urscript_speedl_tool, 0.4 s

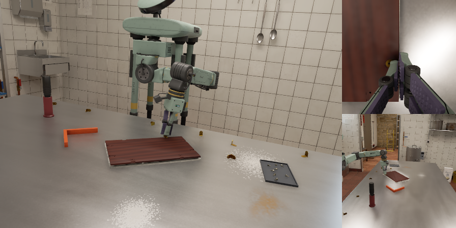R 10 363 959, -16 98 -6, -32 0 95, 0. Base. Camera 403, 2 29 96, 100 -8 0

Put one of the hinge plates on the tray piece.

speedl(in_tool([-0.003, -0.003, 0.010, 0.00, 0.00, 0.00]), a=5)
rq_move(255)
set_base([0.000, 0.000, 0.000])
